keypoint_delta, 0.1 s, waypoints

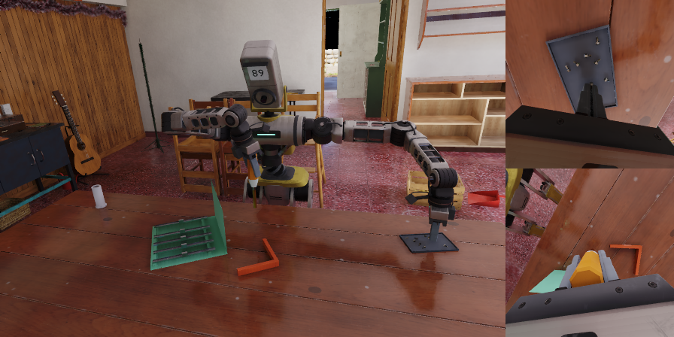R -22 413 1015, 22 97 13, 51 0 -86, 33. L 553 631 894, -1 100 0, 44 1 90, 2. Base. Camera 1417, -2 37 93, 100 6 0

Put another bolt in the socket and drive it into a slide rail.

R499499500507499492497499509 L466485506499500496503500504 B500500500
